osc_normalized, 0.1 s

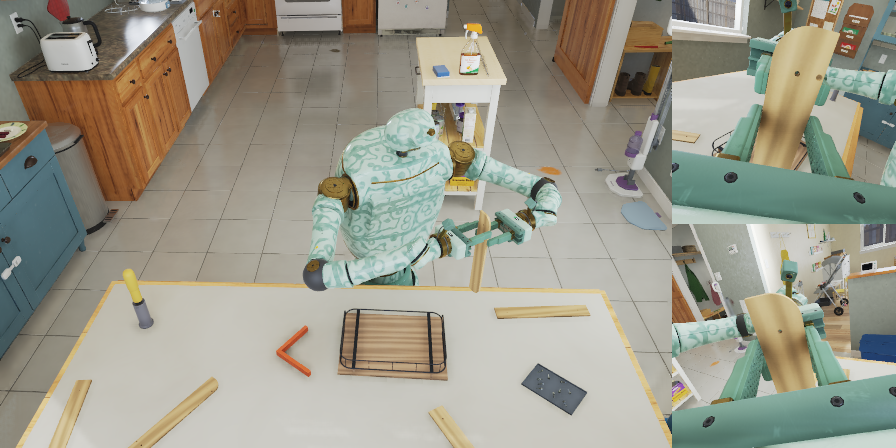R 502 33 357, 0 100 0, 100 0 0, 44. L 502 53 325, -1 -100 -5, -100 2 -1, 44. Base. Camera 1424 -825 1305, -73 32 -60, 43 90 -4

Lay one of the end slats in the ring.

[-0.001, -0.004, 0.002, 0.000, 0.000, 0.000, 0.28, 0.000, 0.000, 0.000, 0.000, 0.000, 0.000, -0.13, 0.000, 0.000, 0.000]
